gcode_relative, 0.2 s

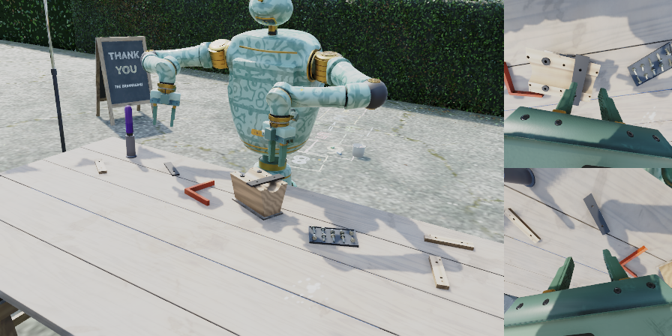R 398 -285 207, 18 0 -98, -59 80 -11, 54. L 450 242 189, 2 0 -100, 38 93 1, 40. Base. Camera 1634 830 692, -80 -46 -38, -51 86 4

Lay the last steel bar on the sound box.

T1 G91 G1 X-6.4 Y10.4 Z-41.4 A-0.6 B3.0 C5.6 S54.2
T2 G91 G1 X-8.9 Y18.1 Z13.9
